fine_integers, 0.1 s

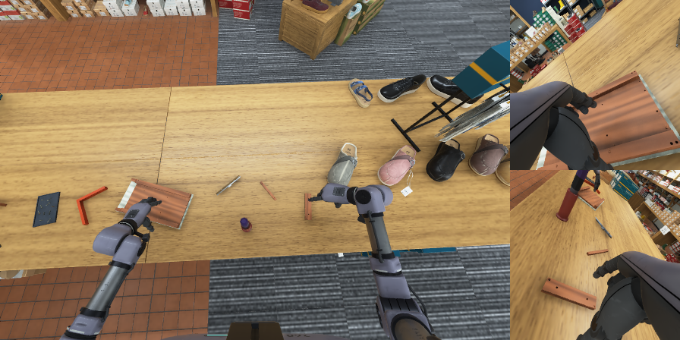R 378 -296 851, 0 0 -100, 33 95 0, 71, tips 15 -12 123, 26 104 124, 5 43 75, -11 40 66, -27 37 60. L 324 430 832, 0 0 -100, -100 0 0, 96, tips 15 12 123, 26 -105 124, 5 -106 125, -16 -106 122, -40 -102 103. Base. Head 0 69. Camera 216 0 1645, 36 0 -93, 0 -100 0
37803,-29619,85122,5184,30970,61,7117,1502,-1231,12298,2582,10443,12444,500,4330,7452,-1127,3972,6615,-2694,3718,6032,32365,43024,83191,22217,-22201,10,9600,1502,1198,12309,2592,-10542,12444,500,-10618,12530,-1612,-10633,12168,-3972,-10201,10319,0,0,0,-4,11999

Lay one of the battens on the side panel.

38153,-29168,85122,5117,30981,62,6581,1502,-881,12348,2482,9643,12544,500,4306,7460,-1121,3971,6595,-2669,3732,6006,32369,43012,83193,22217,-22201,11,9600,1500,1194,12310,2592,-10540,12445,500,-10616,12531,-1611,-10633,12168,-3972,-10201,10319,-14,24,-2,-1,11999
